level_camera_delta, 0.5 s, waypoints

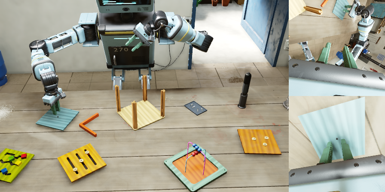R -505 988 1291, 0 100 0, -34 0 -94, 24. L -83 665 1413, -73 68 4, -68 -73 4, 34. Base. Camera 1049, -1 57 82, 100 2 0

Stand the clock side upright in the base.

R501533500500500502500 L500500500
